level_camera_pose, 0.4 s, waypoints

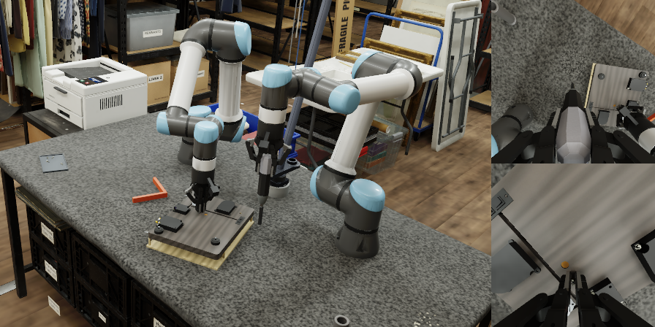R -68 946 1558, -1 100 -1, -86 -2 -51, 6. L 121 687 1371, 0 100 -1, -97 0 24, 32. Camera 1032, 4 44 90, 100 -9 0
R483737640499600499414498449006 L530672593500600499403500524032

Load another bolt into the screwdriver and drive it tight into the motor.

R484737637500600498414499449006 L530671593500600499403500524022
